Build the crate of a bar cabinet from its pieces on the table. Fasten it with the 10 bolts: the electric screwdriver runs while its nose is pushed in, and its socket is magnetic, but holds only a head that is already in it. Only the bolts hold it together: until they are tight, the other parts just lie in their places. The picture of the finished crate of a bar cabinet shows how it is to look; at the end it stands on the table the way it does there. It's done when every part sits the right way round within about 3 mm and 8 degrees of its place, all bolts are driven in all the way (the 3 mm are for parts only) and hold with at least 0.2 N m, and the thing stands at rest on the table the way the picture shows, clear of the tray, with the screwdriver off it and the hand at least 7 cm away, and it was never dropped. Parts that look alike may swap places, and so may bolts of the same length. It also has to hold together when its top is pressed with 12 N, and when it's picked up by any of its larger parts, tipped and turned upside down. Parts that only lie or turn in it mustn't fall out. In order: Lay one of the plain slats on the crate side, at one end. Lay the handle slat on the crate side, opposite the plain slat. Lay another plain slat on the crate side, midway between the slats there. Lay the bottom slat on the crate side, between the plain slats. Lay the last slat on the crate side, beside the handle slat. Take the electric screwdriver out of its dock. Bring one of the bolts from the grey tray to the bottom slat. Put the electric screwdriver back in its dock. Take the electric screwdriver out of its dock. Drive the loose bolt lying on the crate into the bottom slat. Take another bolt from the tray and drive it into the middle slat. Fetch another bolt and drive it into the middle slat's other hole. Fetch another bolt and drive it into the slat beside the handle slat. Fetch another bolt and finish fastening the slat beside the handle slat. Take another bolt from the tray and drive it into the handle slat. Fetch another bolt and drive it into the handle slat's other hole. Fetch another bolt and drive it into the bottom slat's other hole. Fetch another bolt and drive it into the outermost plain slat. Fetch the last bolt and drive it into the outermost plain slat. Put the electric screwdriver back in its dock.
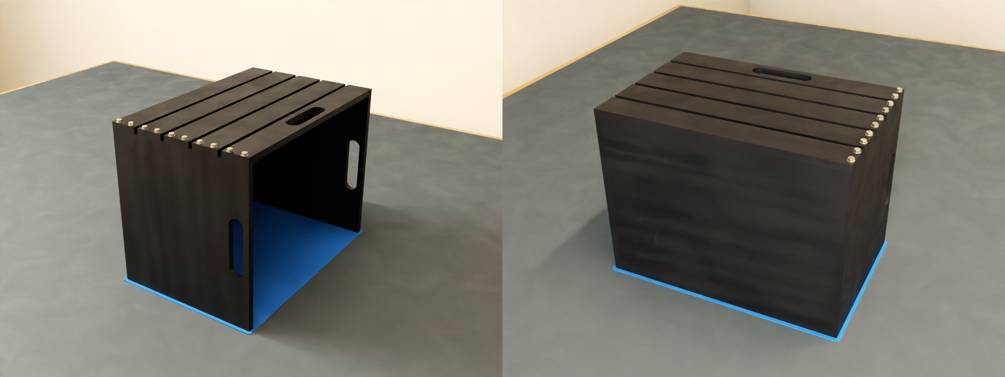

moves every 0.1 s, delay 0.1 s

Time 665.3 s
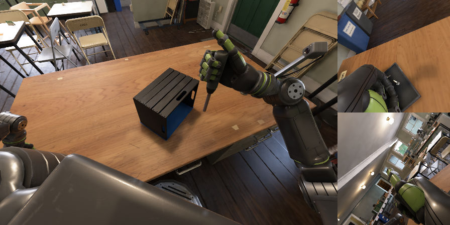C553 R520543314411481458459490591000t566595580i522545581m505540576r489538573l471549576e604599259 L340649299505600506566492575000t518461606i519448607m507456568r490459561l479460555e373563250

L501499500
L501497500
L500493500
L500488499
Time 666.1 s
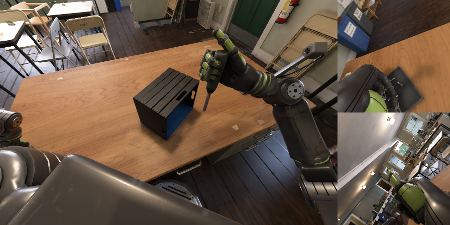C553 R520542314412481458459490591000t566595580i522545581m505540576r489538573l471549576e604599259 L340644299505600506566492575000t518461606i519448608m507456567r490458560l479460554e373561248

hold
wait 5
L501498500
L501494500
L502489500
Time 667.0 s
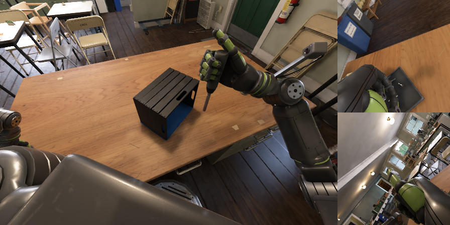C553 R520542314411481458459490591000t566595580i522545581m505540576r489538573l471549576e604599259 L340643299505600506566492575000t518461606i519448608m507456567r490458560l479460554e373561248

L504483505500502500500
L508480512500503500500
L514482525500506499500
L519486536501508499500
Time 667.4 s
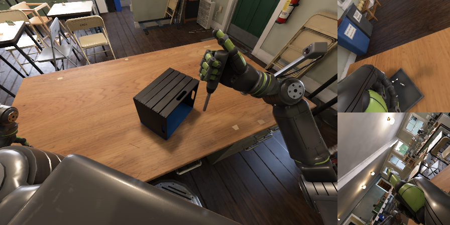C553 R520542314411481458459490591000t566595580i522545581m505540576r489538573l471549576e605599259 L342637302505600506568492573000t518461606i519448608m507456567r490458560l479460554e373559248

L522489544501510499500e498500530
L524490547501510499500
L524490548501511499500
L525490548501511499500
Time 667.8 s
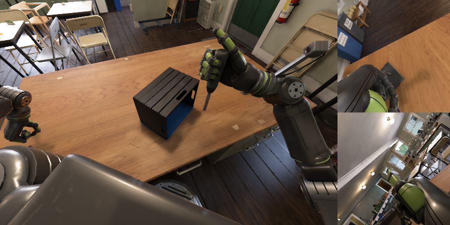C553 R520542314412480458459490591000t566595580i522545581m505540576r489538573l471549576e605599259 L351631319508600506577490563000t518461606i519448608m507456567r490458560l479460554e372558260

L527490546501511499500
L529490544501511499500
L533488540501510499500
L536487538501510500500
